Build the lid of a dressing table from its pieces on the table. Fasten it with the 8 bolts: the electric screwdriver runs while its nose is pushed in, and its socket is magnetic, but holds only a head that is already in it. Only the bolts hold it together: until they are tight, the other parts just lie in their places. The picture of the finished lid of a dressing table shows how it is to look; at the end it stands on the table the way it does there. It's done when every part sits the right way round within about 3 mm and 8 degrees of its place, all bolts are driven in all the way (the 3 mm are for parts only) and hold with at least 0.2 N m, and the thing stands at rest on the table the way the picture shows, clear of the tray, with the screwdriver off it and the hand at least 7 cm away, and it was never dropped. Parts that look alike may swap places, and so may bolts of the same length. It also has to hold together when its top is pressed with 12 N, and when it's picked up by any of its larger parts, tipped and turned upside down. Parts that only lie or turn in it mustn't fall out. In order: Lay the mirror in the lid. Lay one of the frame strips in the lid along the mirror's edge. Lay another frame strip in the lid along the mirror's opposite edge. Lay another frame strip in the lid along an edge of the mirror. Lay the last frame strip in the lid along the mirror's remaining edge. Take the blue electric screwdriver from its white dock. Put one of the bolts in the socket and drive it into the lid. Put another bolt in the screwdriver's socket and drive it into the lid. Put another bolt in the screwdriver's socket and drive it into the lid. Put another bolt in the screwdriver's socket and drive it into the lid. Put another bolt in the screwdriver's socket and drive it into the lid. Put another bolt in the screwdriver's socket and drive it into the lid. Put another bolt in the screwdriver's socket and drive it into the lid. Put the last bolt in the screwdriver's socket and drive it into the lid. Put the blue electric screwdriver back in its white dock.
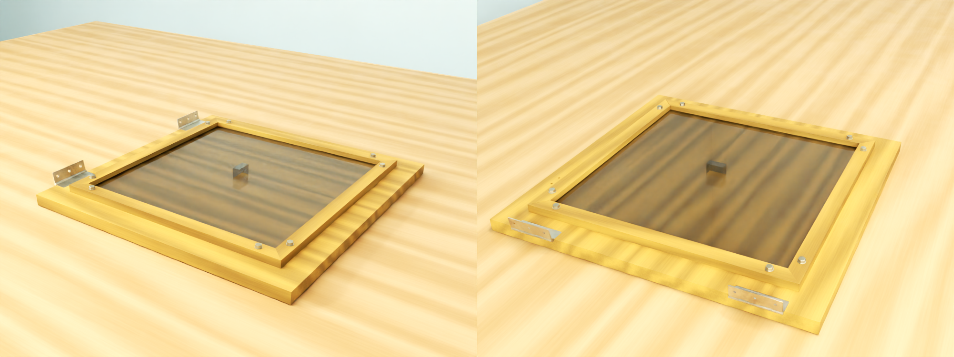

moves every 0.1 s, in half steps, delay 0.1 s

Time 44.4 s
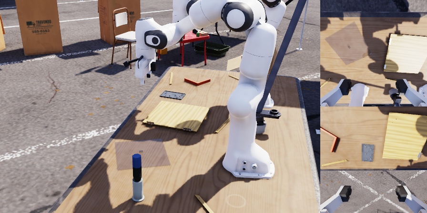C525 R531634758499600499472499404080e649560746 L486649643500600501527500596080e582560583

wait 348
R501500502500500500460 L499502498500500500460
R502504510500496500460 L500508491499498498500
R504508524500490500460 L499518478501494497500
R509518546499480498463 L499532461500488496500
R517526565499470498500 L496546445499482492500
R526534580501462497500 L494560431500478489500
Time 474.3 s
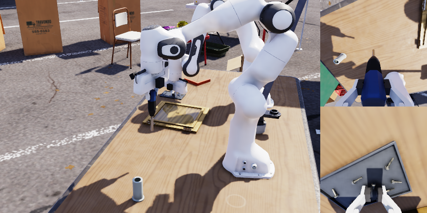C525 R525724768500600500565500424009e588580765 L495645591500600500560500580032e610562582

L516486613502524499500
L516486611502526499500e497500503
L516484611502526499500
L517482610502524499500
L519480609502524499500
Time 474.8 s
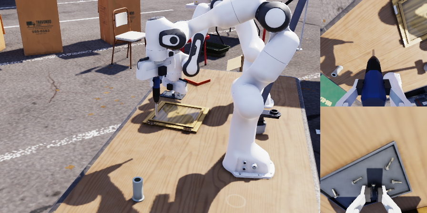C525 R525724768500600500565500424009e588580765 L500642620500600500577499564032e610562582

L521482609500524500500
L519484609501524502500
L519486609502526499500
L517484610502526499500
L520486611502524499500
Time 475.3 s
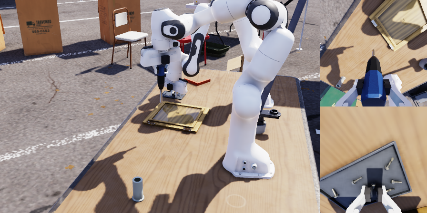C525 R525724768500600500565500424009e588580765 L505638649501600500589499545032e602561584

L522488610503524501500
L521490609502524499500
L519492609500526500500
L518490608500526500500
L521488604503524501500
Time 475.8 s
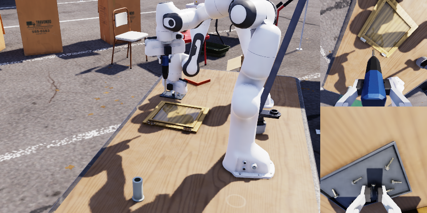C525 R525724768500600500565500424009e588580765 L510636678501600500597500524032e588560590

L519486603502524499500
L518486606502524499500
L515488605502524499500
L517490599502524499500
L515498585502524499500
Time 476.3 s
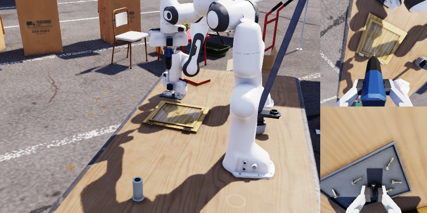C525 R525724768500600500565500424009e588580765 L515633705501600500600499502032e570565599

L512504569503524501500
L507506551500516500500
L504504535500508500500
L500502520
hold
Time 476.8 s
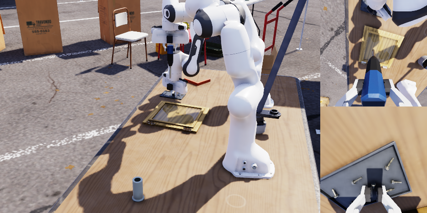C525 R525724768500600500565500424009e588580765 L517634717501600500599499489032e562570606

hold
hold
L500498500
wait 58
R499500498
R499498498
hold
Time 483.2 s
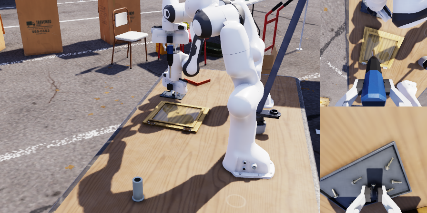C525 R525724768500600500565500424009e588580765 L517634717501600500599499490032e562570607

R500498500501500502491
hold
R500500500500500500500
hold
hold
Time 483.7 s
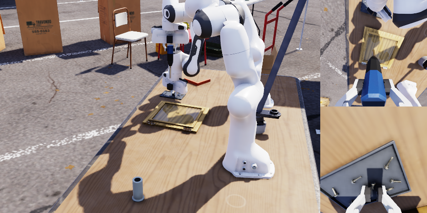C525 R525723768499600500565501424009e588579765 L517634717501600500599499490032e562570607

hold
hold
hold
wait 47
R500496500
R501486502
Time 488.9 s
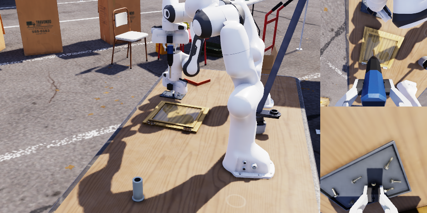C525 R525723768499600500565501424002e588579765 L517634717501600500599499490032e562570607

R501476502500504500500
R501464502500514500500
R502458504500526500500
R503462507500544500500
R504470509499562498500
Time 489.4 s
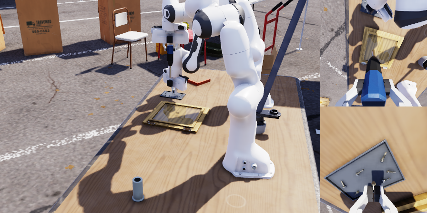C525 R526715769499600500554501416002e595574763 L517634717501600500599499490032e562570607

R503474507499570498500
R501472508500572500500
R503474507502572499500
R504474509500572500500
R505476507500572500500
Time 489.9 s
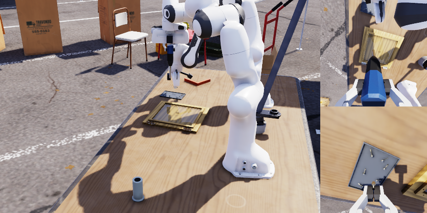C525 R526708771499600500491500400002e600570758 L517634717501600500599499490032e562570607

R504476505499572498500
R502474499493570494500
R500472491485568491500
R495470474474562485500
R490468452461554480500
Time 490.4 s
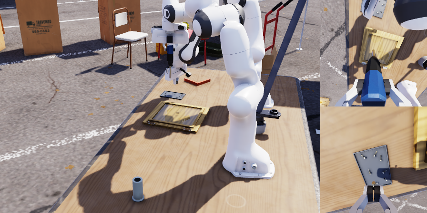C525 R527702770502600492432495426002e605567757 L517634717501600500599499490032e562570607

R489468435447542477500
R485468426438534477500
R483470425433532477500
R481470426432532479500
R481466426432532479500
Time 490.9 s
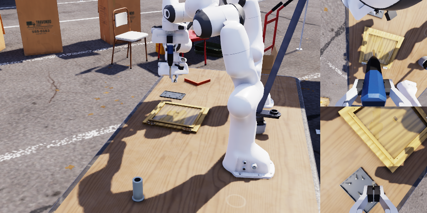C525 R524694753510582444409485462002e602570760 L517634717501600500599499490032e562570606

R482466423432530479500
R483466425432532479500
R484466428434532479500
R483466431437530481500
R485472435445526485500
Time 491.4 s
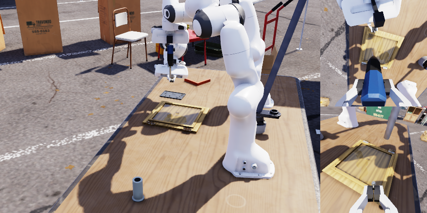C525 R519685733499537407400492498002e595575766 L517634717501600500599499490032e562570606

R488486438460518489500
R492496442478510494500
R497504453490504498500
R499506468
R501504482
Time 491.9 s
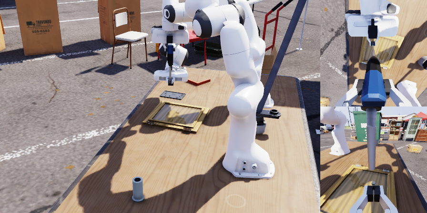C525 R516682719489513401401500511002e591577765 L517634717501600500599499490032e562570607

hold
hold
hold
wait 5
R500500500500502500500
hold
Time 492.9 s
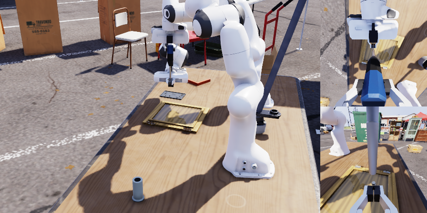C525 R516683718489513402401500511002e591577765 L517634717501600500599499490032e562570607

R500500500
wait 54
L500500500
L501508502e490502498
L499518503
L496518502
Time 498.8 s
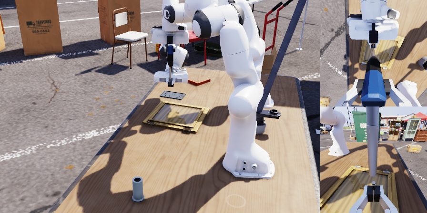C525 R516683718489513402401500512002e591577765 L517636717501600500599499490032e560571606

L498510501
L500506500
L500506500
L500504500
L500504500
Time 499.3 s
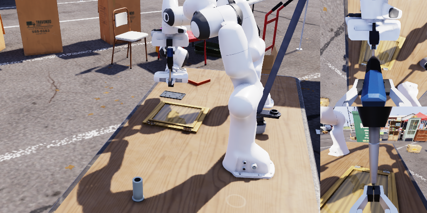C525 R516683718489513402401500512002e591577765 L516639717501600500599499490032e560571607

L500504500
L500506500
hold
hold
L500502500
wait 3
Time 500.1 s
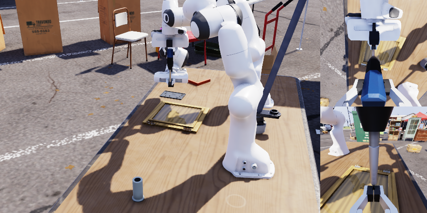C525 R516683718489513402401500512002e591577765 L516639718501600500599499490032e560571607

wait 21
L501508502
L501514502
L502516504
L501512502
L500510500
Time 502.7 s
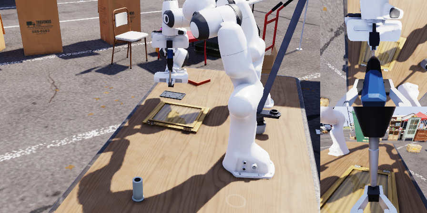C525 R517683718488514402401500512001e591577765 L516641718501600500599499490032e559572607

hold
L500502500
L500494500
L500492500
hold
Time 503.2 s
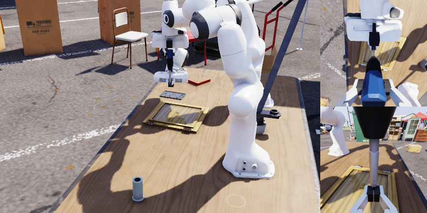C525 R516682718488513402401500512001e591577765 L516640718501600500599499490032e559572607

hold
hold
hold
hold
hold
hold
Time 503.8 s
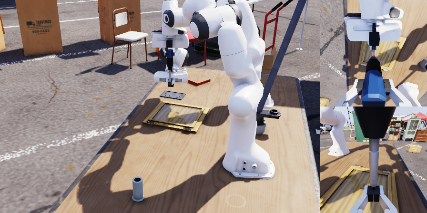C525 R516682718489513402401500512001e591577765 L516640718501600500599499490032e559572607

hold
hold
hold
hold
hold
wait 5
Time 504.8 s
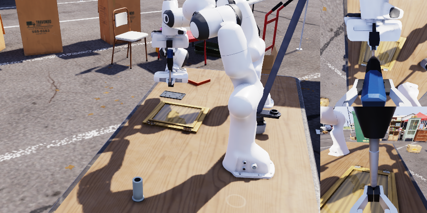C525 R516683718489513402401500512001e591577765 L516640718501600500599499490032e559572607

hold
hold
hold
hold
hold
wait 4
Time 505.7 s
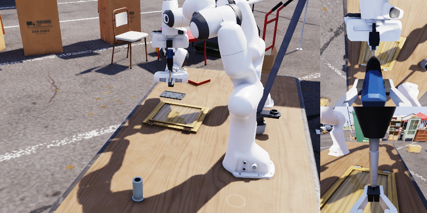C525 R516683718489513402401500512001e591577765 L516640718501600500599499490032e559572607

hold
hold
hold
hold
hold
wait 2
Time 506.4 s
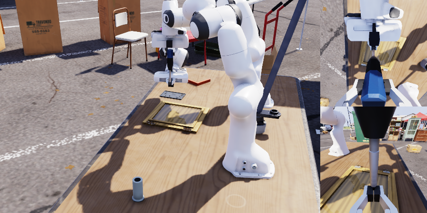C525 R516683718489513402401500512002e591577765 L516640718501600500599499490032e559572607

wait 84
R500500500500500500514
R500500500500500500511
hold
hold
hold
hold
hold
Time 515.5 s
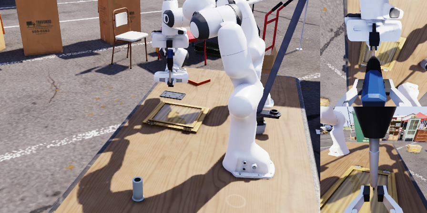C525 R516683718489513402401500512013e591577765 L516640718501600500599499490032e559572607

R500500509
R501500522500500500497
R502504540507502497506 L500492500
R503508557517504493500 L500482500
R499518572532510488500 L506476499501500502500
R496532580548516481500 L516478497
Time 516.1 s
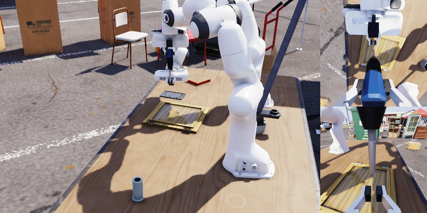C525 R517684727487521403401502514009e594575766 L516638718501600500599499490032e560571607

R495542585561520476500 L534498494
R494546592567524473500 L550520489
R495544594569524472500 L568540486
R493542595571524472500 L577548486
R490542594571524472500 L584552488
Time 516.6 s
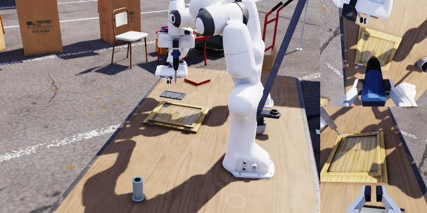C525 R516695751481571432408511537009e600570760 L528642716500600501599500490032e568567604

R488546597571524472500 L587554489
R489546594569522472500 L586554487
R491540589564520477500 L586556487
R494536570553516481500 L584554488
R495536554540512487500 L583552490
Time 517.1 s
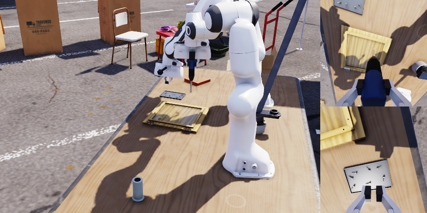C525 R513705776494599485420504560009e593574755 L551657713500600501599500490032e575565602

R496536532525506491500 L570552491
R497532512512502497500 L550554489
R497522499 L525546491
L509532496
L501522497
